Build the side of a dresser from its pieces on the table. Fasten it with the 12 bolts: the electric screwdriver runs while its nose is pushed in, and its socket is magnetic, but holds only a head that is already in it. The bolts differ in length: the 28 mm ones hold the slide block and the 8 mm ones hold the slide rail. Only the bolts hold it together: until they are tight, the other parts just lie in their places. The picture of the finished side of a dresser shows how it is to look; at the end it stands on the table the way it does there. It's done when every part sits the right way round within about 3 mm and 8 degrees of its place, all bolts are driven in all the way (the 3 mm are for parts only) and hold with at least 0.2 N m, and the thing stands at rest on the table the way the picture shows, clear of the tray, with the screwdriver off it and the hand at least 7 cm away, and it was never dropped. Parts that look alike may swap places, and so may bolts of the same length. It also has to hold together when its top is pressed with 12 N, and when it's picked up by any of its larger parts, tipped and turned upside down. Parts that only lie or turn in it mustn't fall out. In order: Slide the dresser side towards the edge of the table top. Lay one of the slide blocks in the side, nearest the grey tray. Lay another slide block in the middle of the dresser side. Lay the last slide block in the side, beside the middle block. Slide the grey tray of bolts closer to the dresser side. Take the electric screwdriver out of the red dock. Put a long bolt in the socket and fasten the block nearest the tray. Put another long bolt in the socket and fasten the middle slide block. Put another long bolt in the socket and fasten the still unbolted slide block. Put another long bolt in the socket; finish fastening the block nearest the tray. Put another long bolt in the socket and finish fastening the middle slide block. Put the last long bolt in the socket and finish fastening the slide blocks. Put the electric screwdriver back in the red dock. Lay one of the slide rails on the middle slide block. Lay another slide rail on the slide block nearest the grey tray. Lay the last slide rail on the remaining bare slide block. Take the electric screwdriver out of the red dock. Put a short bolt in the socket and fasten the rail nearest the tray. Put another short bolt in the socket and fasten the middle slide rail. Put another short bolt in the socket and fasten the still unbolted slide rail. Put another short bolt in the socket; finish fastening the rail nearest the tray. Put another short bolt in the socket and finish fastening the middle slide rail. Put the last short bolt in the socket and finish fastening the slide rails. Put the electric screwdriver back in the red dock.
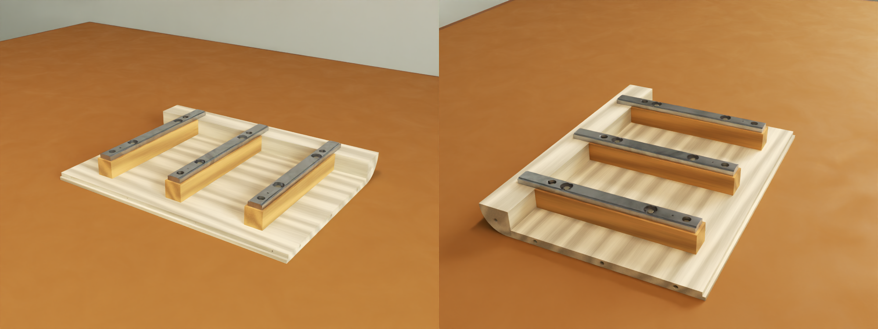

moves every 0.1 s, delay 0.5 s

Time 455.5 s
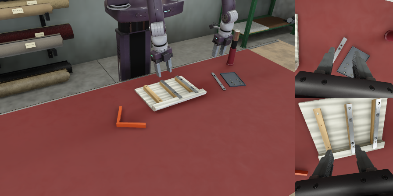C535 R515656526512599507586486549052e496536550 L604659585493599513588500547044e589540602

R484497499500500505500
hold
R499499501
hold
hold
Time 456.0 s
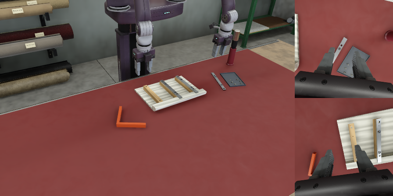C535 R495654525496599512588498547052e487534548 L603659585493599513588500547044e588540603

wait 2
L500500500500501500516
L501507494497506499500
L502515486495512499500
L503520481493516498500
L504523479492518497500
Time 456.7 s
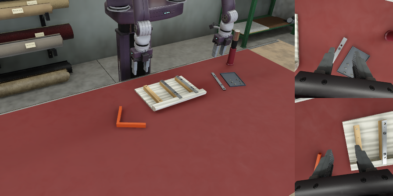C535 R494653525494599512588500547052e487534548 L603659585493599513588500547044e588540603

L503519483493515497500
L502513489495511498500
L500506495497506498500
hold
hold
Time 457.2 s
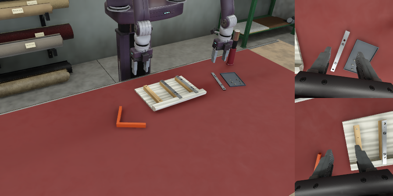C535 R494653525494599512588500547052e487534548 L605668577498600505597501526060e589547599

hold
hold
hold
hold
hold
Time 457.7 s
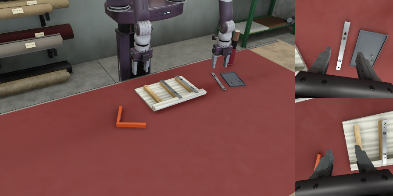C535 R494653525494599512588500547052e487534548 L605671574500600500599500516060e588550598

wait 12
L500501500500501500480
L501512495
L502524489500500501500
L502531487
L501532488
L500526493
L499518498
L499509500
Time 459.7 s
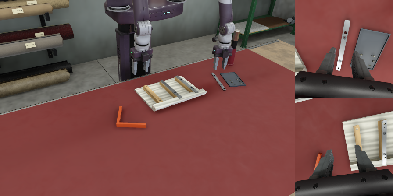C535 R494653525494599512588500547052e487534548 L606677571500600501599500515040e589556596

hold
hold
hold
hold
hold
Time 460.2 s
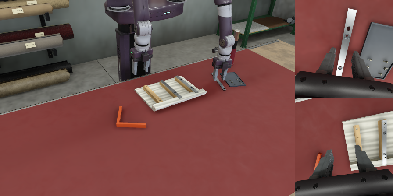C535 R494653525494599512588500547052e487534548 L606689567499600501599501516040e589569593

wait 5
L499501500
L499504500
L499504500499500499500
L499503500
L499503501
L500503501
L500502501
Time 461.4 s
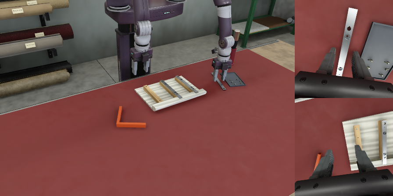C535 R494653525494599512588500547052e487534548 L606690567499600501599501516040e589570593

L500499501
hold
hold
hold
hold
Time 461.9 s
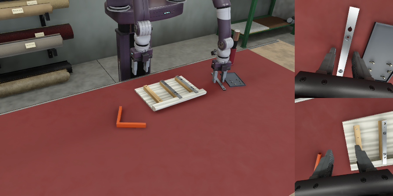C535 R494653525494599512588500547052e487534548 L606692567500600500599500516040e589572593

hold
hold
hold
L499498501500500500460
hold
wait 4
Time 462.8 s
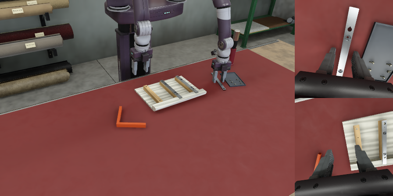C535 R494653525494599512588500547052e487534548 L606692567500600500599500516031e589571593

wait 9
L500494501
L500483501
L500472501
L499466501
L499467501
L500474500
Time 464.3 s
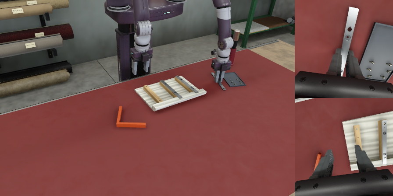C535 R494653525494599512588500547052e487534548 L606691567500600500599500516016e589570593

L501484500
L501493500
hold
hold
L499498501
